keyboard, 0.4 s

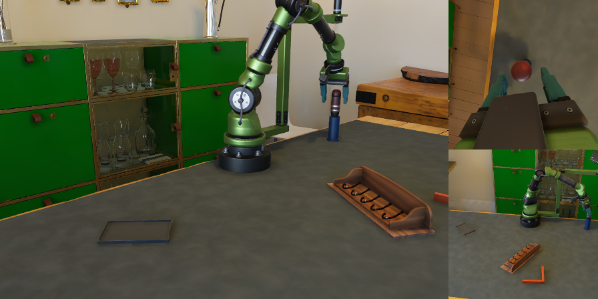R 411 279 1581, 17 93 34, 90 0 -44, 68. Camera 443, 0 29 96, 100 0 0

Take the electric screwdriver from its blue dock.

> d5 f12 w11
